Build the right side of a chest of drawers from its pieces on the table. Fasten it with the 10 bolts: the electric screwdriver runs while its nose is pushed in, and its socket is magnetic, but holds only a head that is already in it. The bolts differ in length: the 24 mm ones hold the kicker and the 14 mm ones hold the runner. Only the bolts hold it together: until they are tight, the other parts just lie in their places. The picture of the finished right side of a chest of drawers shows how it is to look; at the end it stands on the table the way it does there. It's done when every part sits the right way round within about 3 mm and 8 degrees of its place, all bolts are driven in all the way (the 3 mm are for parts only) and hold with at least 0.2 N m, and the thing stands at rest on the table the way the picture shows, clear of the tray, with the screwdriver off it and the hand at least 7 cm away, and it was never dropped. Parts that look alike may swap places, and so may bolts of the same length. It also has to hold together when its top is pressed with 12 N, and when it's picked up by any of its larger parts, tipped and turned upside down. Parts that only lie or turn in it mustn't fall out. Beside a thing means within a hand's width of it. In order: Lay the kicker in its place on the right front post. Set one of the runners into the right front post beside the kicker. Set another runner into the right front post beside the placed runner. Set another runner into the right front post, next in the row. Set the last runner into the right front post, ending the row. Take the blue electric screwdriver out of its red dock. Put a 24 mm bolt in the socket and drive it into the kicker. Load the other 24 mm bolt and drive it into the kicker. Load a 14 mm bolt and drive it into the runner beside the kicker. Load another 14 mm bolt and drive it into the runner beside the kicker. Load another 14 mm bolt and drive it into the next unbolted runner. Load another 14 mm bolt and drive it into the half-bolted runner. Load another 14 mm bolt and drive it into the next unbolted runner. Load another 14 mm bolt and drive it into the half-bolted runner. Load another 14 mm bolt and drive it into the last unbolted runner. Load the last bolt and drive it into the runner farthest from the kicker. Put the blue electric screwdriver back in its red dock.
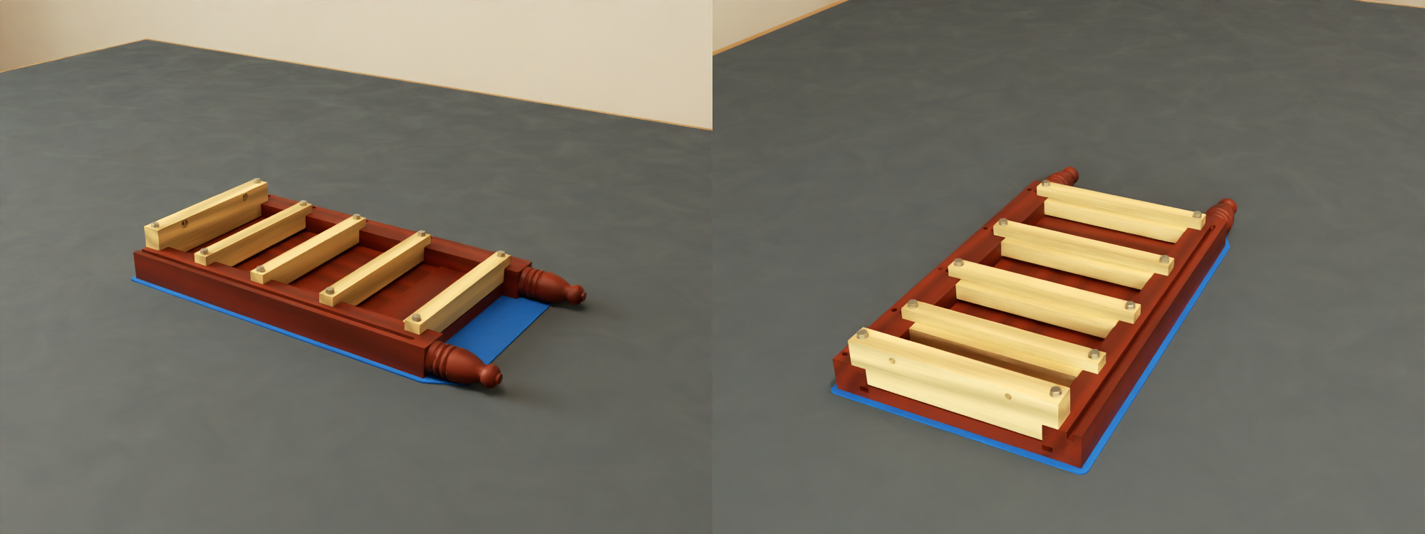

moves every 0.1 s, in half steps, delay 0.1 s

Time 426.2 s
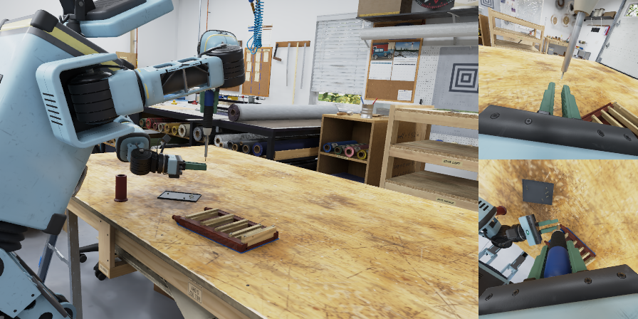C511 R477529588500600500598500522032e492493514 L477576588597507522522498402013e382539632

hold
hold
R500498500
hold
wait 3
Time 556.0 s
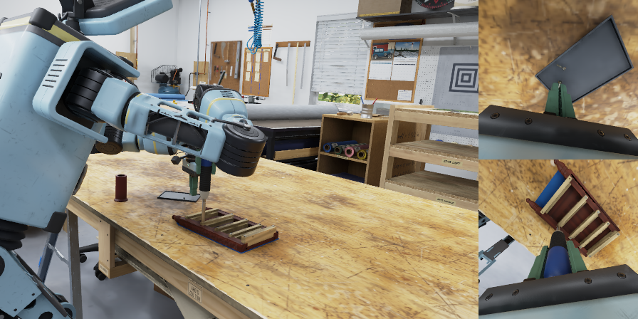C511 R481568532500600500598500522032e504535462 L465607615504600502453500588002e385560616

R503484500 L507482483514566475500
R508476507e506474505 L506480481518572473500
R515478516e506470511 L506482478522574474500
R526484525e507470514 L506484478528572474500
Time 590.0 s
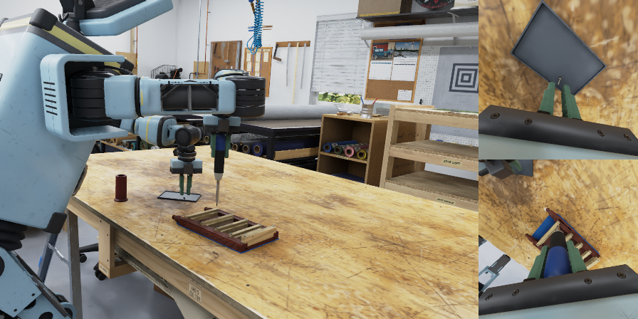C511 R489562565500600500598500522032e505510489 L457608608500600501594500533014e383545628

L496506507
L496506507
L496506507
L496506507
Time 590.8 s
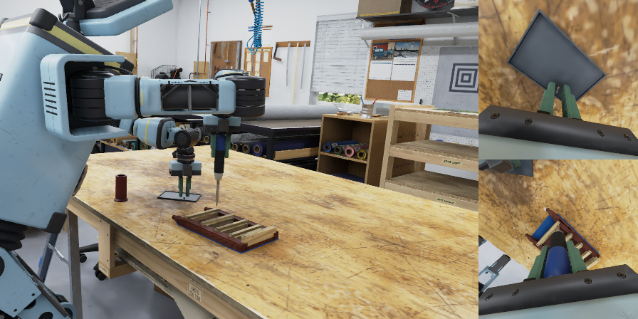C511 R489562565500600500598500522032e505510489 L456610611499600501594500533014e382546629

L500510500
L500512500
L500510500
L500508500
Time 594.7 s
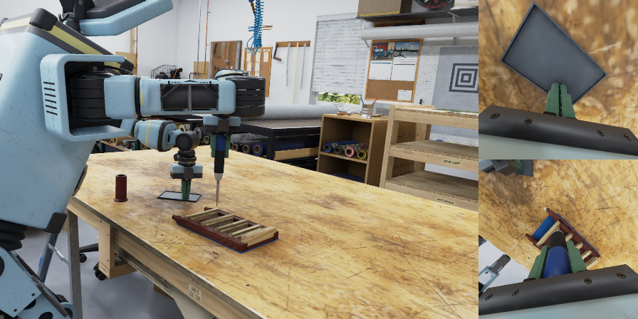C511 R489562565500600500598500522032e505510489 L458612611500600501594500533002e383547627

L500502500500500500505
hold
hold
hold
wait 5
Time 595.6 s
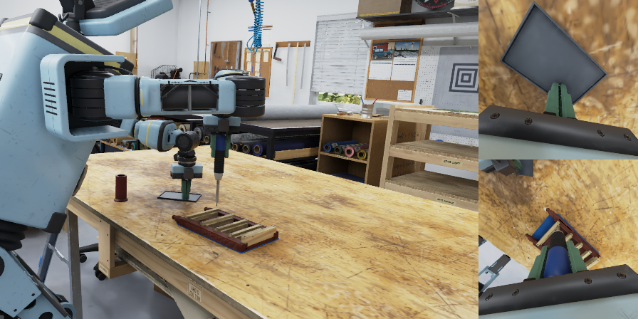C511 R489562565500600500598500522032e505510489 L458612611500600501594500533002e383547627

hold
hold
hold
hold
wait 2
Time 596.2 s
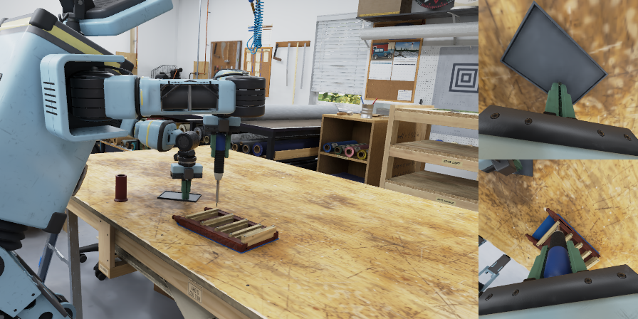C511 R489562565500600500598500522032e505510489 L458612611500600501594500533002e383547627

hold
hold
hold
hold
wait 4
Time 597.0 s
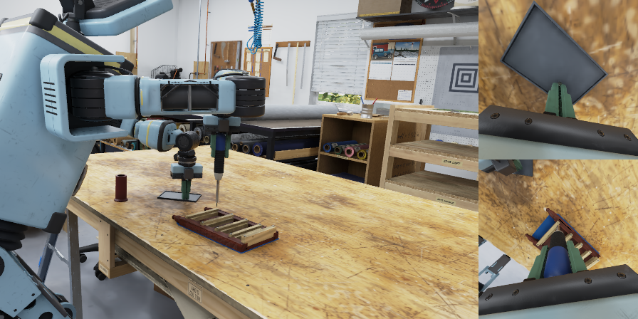C511 R489562565500600500598500522032e505510489 L458612611500600501594500533002e383547627

hold
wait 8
R500500503
R501504508
R499508510
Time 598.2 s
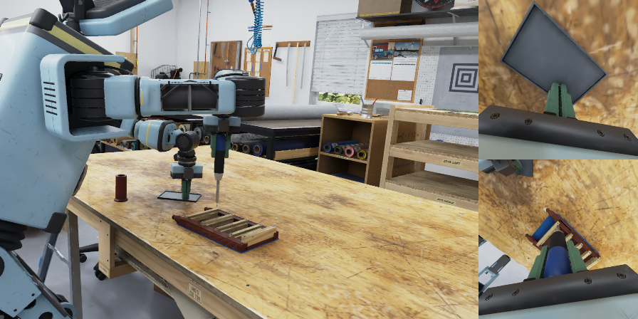C511 R489563566500600500598500522032e505510490 L458612611500600501594500533002e383547627

R499510507
R500508503
R500508500
R500510500
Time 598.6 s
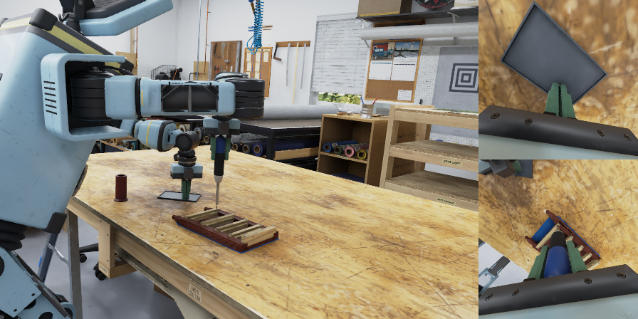C511 R489565567500600500598500522032e505511491 L458612611500600501594500533002e383547627

R500510500
R500508500
R500508500
R500512500
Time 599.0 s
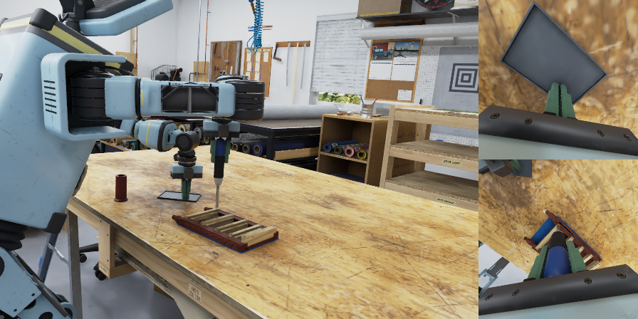C511 R489567567500600500598500522032e505512491 L458612611500600501594500533002e383547627

hold
hold
R501506498
hold
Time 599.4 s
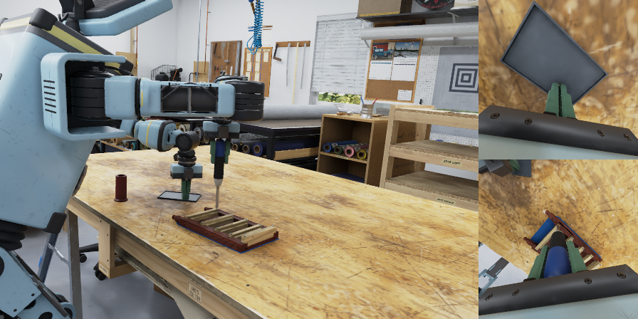C511 R489567567500600500598500522032e505512491 L458612611500600501594500533002e383547627

R501508498
hold
R500508500
R499508502
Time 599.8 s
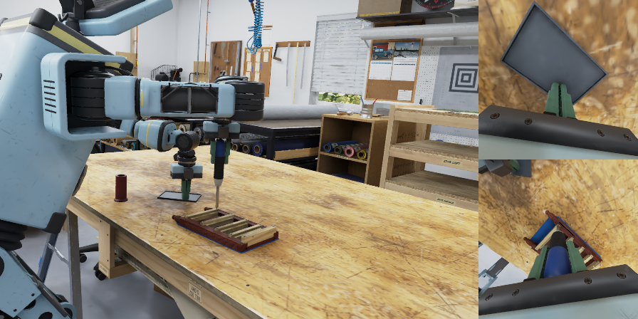C511 R489567567500600500598500522032e505513491 L458612611500600501594500533002e383547627

hold
R499508502
R498508499
hold
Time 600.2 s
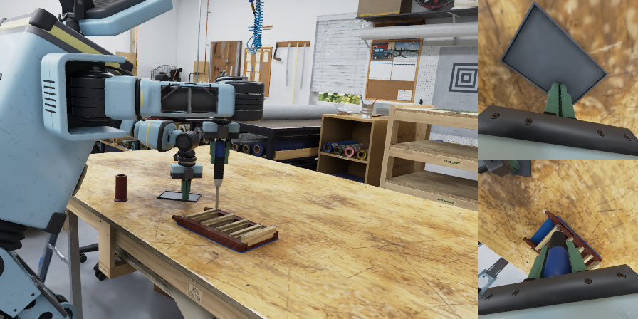C511 R489568567501600500598499522032e505513491 L458612611500600501594500533002e383547627

R501508498
R503508497
hold
R501508498
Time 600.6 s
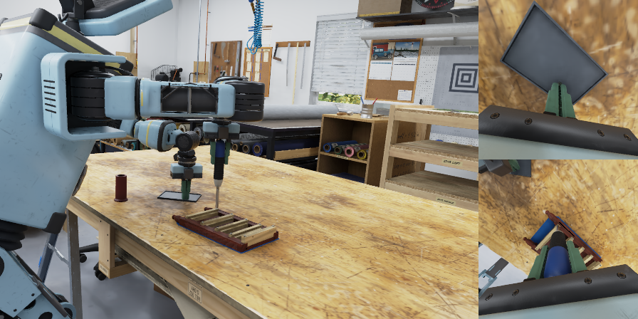C511 R489568566500600501598500522032e505513490 L458612611500600501594500533002e383547627

R500508500
hold
R500508500
R500508500
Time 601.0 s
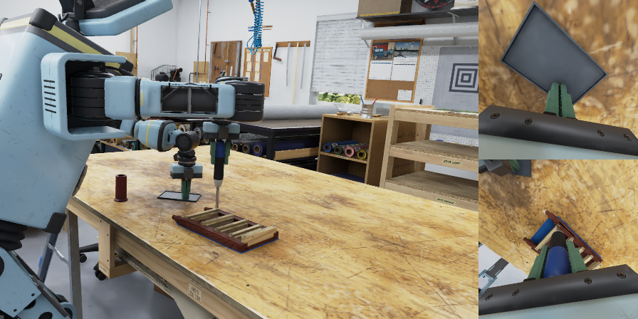C511 R489568567500600500598500522032e505513491 L458612611500600501594500533002e383547627

R500510500
hold
hold
hold
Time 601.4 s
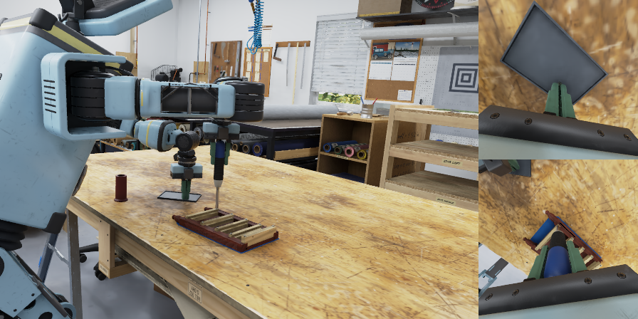C511 R489568567500600500598500522032e505513491 L458612611500600501594500533002e383547627

hold
hold
Re495590503
hold
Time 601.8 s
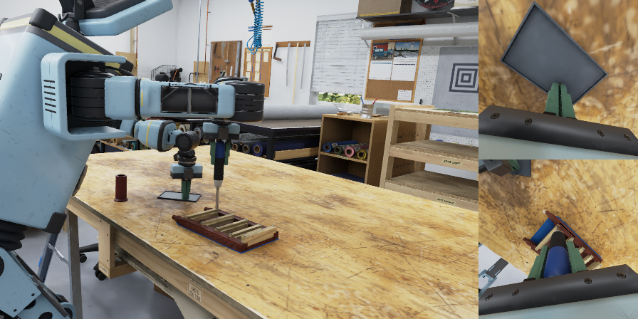C511 R489568567501600500597499523032e504519492 L458612611500600501594500533002e383547627

hold
hold
hold
hold
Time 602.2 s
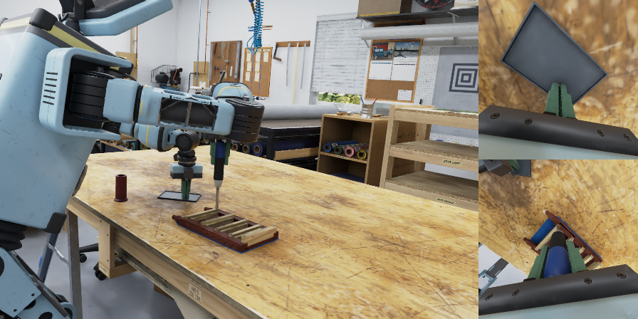C511 R489568567500600500598500522032e504524491 L458612611500600501594500533002e383547627

hold
R500506500 L502498501
R500504500 L500490500
R501502498 L501478498501504496500
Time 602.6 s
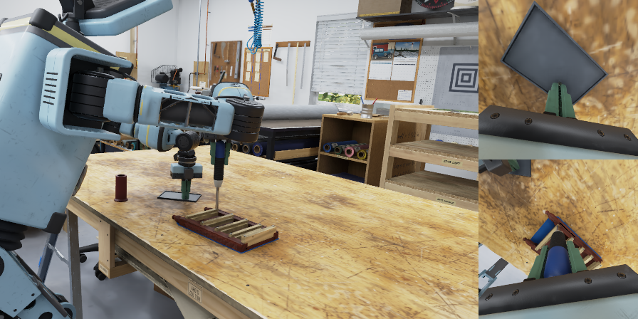C511 R489568567500600500598500522032e504524492 L458612611500600501594500533002e383546627

R501498498 L505470497502510491500
R501492498 L508468491506522481500
R500488500 L512472484511536470500
R500478500 L513476479516544464500
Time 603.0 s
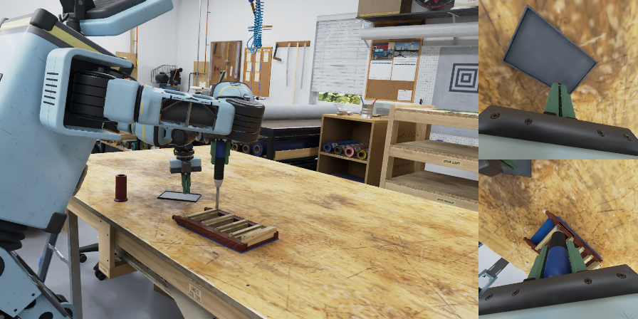C511 R489567567500600500598500522032e504523491 L459605609515599504597485517002e378545631

R497474500 L515474476520546462500
R496470505 L515474476525544463500
R495466512 L515476476529544464500
R491460519e496472520 L514474478532544464500
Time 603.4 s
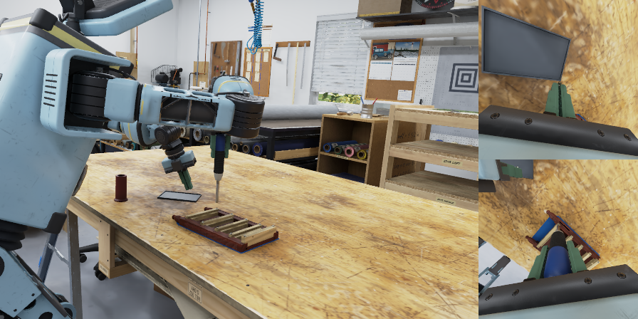C511 R489561568500600500598500522032e504520493 L463599603545589512588459478002e371544635

R487454523e494456524 L511472478535542464500
R486452528 L513472477539538465500e481500507
R485452529e488458532 L513472477542534465500
R484450531e486448531 L513470477543532466500
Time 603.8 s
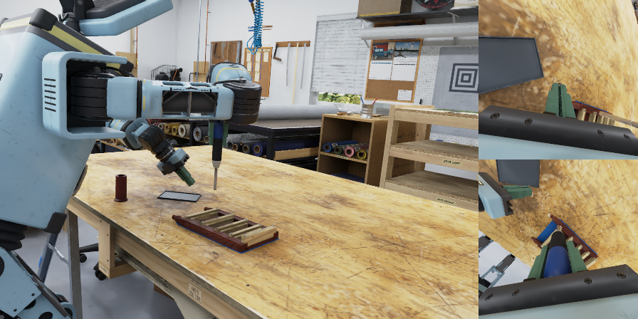C511 R486551574500600500598500522032e502511500 L466593598571568517563449441002e367545637

R481452531 L513470477547530467500
R479450532 L513466477550526467500
R479452532e477452533 L511468475550522467500
R482454532 L510470474553520467500
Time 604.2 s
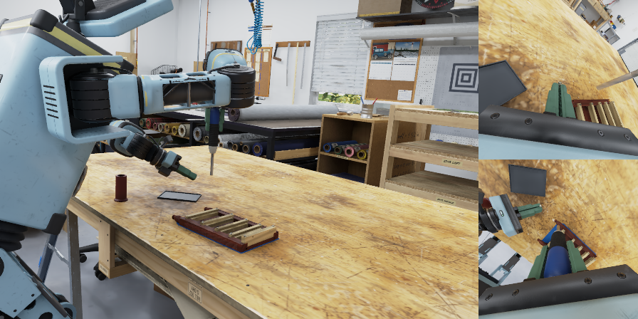C511 R482540581500600500598500522032e498502507 L468586593589541521537464414002e366548635

R485456529e478462528 L508468475555516468500
R487468523 L511472478549512471500e516518488
R491472519 L516468485542508476500
R494480513 L524470491529504483500
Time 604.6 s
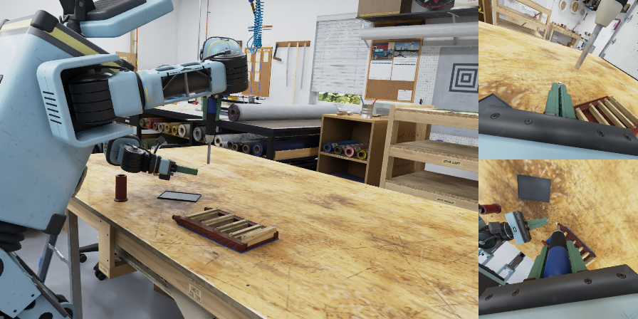C511 R479532586500600500598500522032e493494512 L471578588597512522523493403002e369551633

R498500506 L528488498515500492500
L530486505505500497500
L522490506
R498498499 L510496504
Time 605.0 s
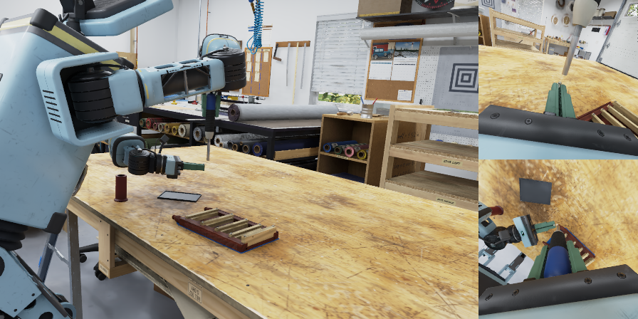C511 R479532587500600500598500522032e493494513 L477576588597507522522498402002e373551631

L504498501
hold
hold
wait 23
R496500502
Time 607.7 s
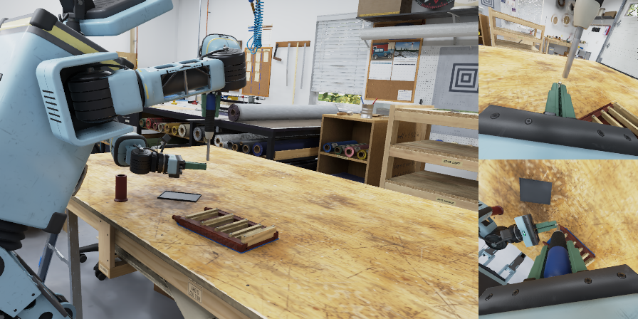C511 R478532587500600500598500522032e493494513 L477575588597507522522498402002e373551631

R493502505
R490504505
R493506505
R496504502 L500498500
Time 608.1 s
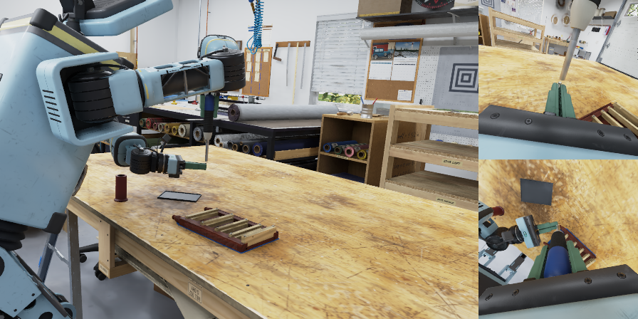C511 R477534588500600500597500522032e492495514 L477575589597507522522498402002e373551631

hold
hold
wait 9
R500502500
R500506500
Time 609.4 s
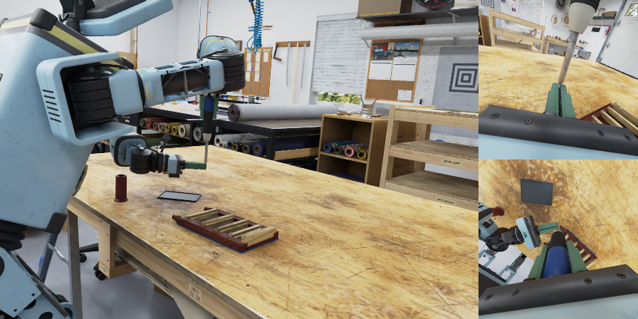C511 R477534588500600500598500522032e492495514 L477575589597507522522498402002e373550631

R500508500
R500508500
R500508500
R500508500
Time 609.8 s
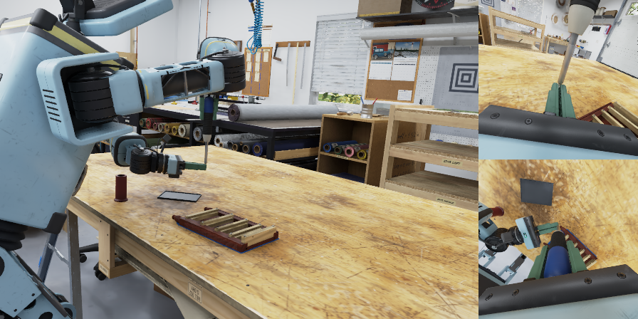C511 R477535588500600500598500522032e492496514 L477576589597508522522498403002e373550631

hold
hold
hold
hold
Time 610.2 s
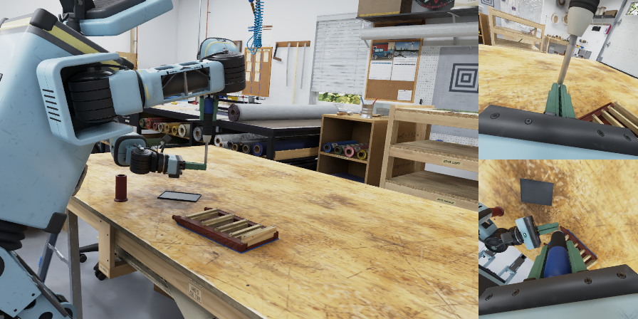C511 R477535588500600500598500522032e493496514 L477576589597508522522498403001e373550631

hold
R500500500
R500494500
R500494500
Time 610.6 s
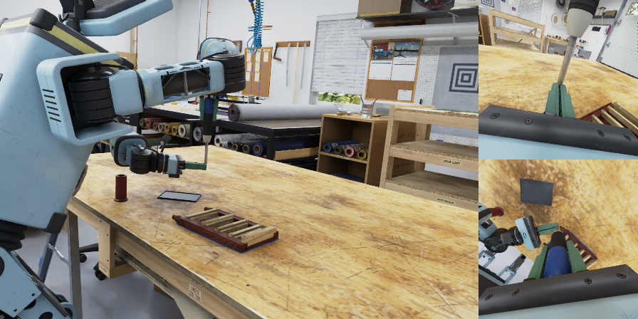C511 R477535588500600500598500522032e492496514 L477575589597507522522498402001e373550631

hold
hold
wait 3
L500502500500500500514
L500502500500500500512
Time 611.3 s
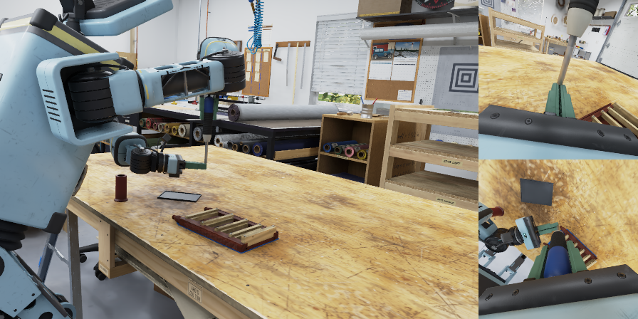C511 R477535588500600500598500522032e492496514 L477575589597507522522498402001e373550631

hold
hold
R498496499
hold
hold
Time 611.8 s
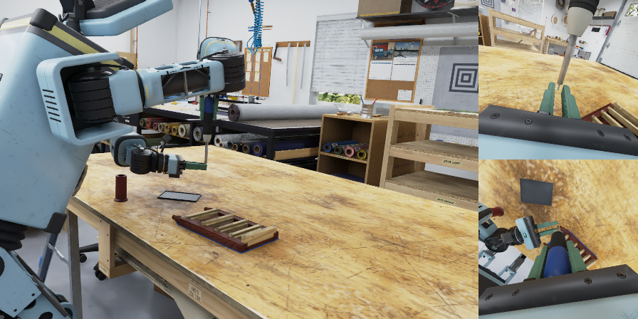C511 R477535588500600500598500522032e492496514 L477575589597507522522498402013e373550631

hold
hold
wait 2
R500494500
R500492500
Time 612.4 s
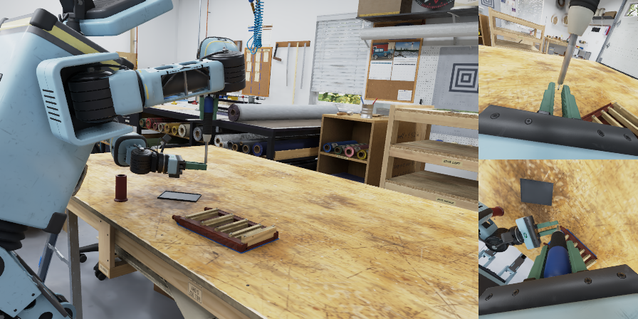C511 R477534588500600500598500522032e492496514 L477575589597507522522498402013e373551631

R500488500
R500484500
R499480502
R499478502
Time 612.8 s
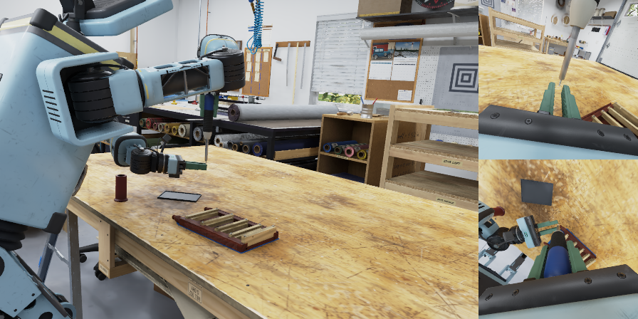C511 R477532588500600500598500522032e492494515 L477575589597507522522498402013e373550631

R500480500
R500486500
R500492500e497490500
hold
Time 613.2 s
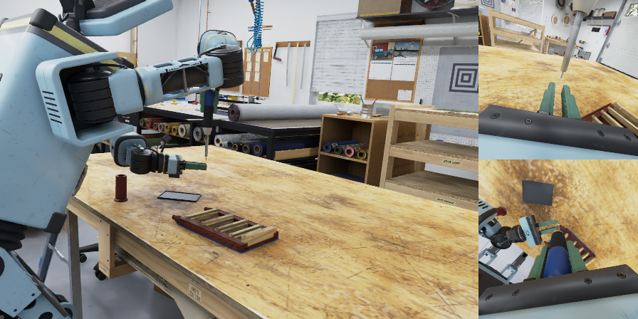C511 R477529588500600500598500522032e491492515 L477575589597507522522498402013e373550631

hold
L498502499
hold
hold
hold
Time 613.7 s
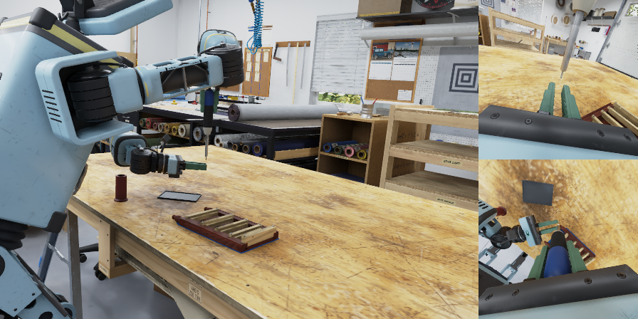C511 R477529588500600500598500522032e491492515 L477575589597507522522498402013e373550631

hold
hold
hold
hold
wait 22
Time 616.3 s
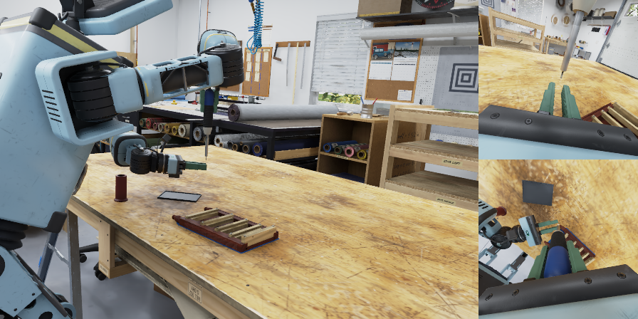C511 R477529588500600500598500522032e491492515 L477575589597507522522498402013e373550631

L498500499
L493500499
L484500497
L476500494
L470498492
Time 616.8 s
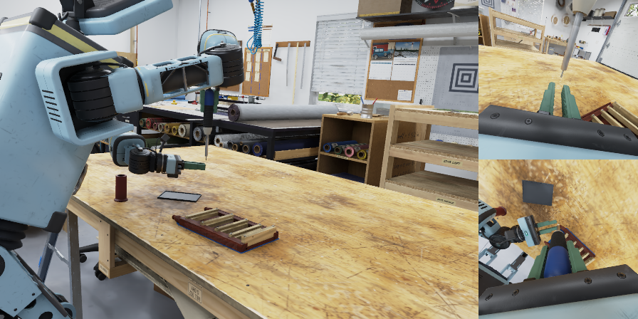C511 R477529588500600500598500522032e491492515 L475575588597507522522498402013e371551632

L473498495
L481498494
L491498498
R500500497
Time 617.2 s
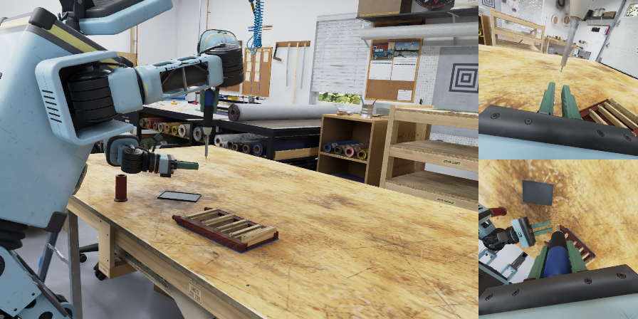C511 R477529588500600500598500522032e491492515 L470575587597507522522498402013e369551632

R498506487
R496514475
R493526457
R489536443
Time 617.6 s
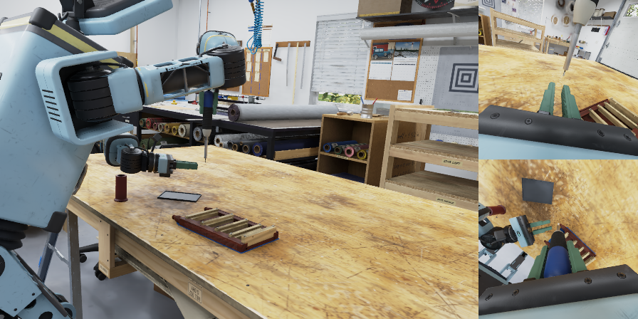C511 R476532584500600500598500522032e495494510 L470575587597507522522498402013e369551633

R487542433
R487546427
R488546426
R490548427
